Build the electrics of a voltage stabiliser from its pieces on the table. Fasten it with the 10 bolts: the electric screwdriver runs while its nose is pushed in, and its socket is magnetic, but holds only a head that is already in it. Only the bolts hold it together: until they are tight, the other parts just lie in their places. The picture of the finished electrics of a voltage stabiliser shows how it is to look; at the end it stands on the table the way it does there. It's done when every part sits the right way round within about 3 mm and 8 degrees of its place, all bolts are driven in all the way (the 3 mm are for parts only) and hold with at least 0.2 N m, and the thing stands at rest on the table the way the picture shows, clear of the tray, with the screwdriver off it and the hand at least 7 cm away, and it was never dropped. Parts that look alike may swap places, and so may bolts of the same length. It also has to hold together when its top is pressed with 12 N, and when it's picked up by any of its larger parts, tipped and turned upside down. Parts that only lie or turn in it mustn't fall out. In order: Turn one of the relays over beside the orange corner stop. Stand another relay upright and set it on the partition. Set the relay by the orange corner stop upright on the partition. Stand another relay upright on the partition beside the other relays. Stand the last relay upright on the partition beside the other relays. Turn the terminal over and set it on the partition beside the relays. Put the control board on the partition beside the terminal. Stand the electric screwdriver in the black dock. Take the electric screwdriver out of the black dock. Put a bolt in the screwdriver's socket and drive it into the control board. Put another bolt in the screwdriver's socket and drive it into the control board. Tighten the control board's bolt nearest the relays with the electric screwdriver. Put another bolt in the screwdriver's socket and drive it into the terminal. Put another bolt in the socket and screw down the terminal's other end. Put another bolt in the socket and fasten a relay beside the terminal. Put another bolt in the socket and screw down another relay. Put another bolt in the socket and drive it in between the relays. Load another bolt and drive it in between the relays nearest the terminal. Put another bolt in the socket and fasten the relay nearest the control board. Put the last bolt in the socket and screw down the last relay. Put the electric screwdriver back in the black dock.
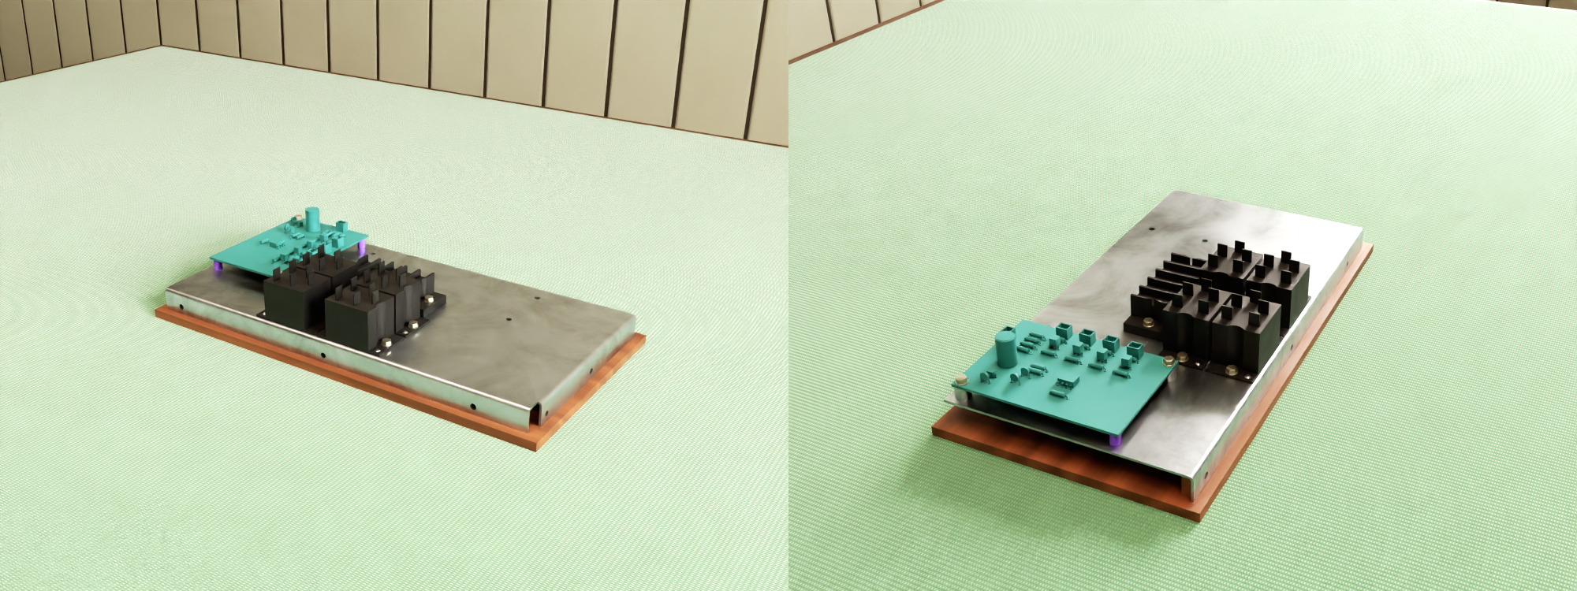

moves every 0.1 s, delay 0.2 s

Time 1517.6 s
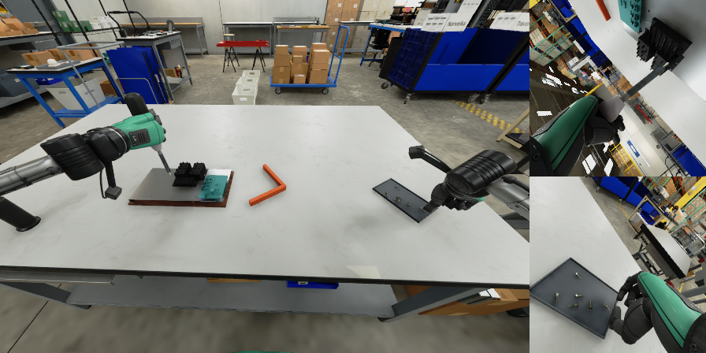C543 R619601327502600502587498549003t518534606i519560608m507543574r490540566l479539559e625561233 L422559367452513587412483455000t516438616i522453618m504468616r490463574l477464571e377540245 E502529

L500499499
hold
hold
hold
hold
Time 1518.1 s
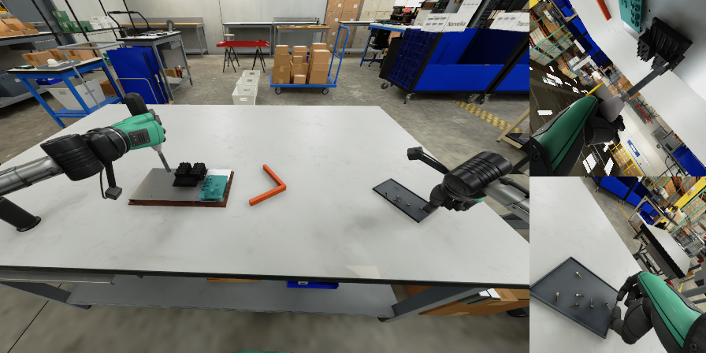C543 R619601327502600502587498549003t518534606i519560608m507543574r490540566l479539559e625562233 L422559367452513587412484455000t516438616i522453618m504468616r490463574l477464571e377540245 E502529

hold
hold
hold
hold
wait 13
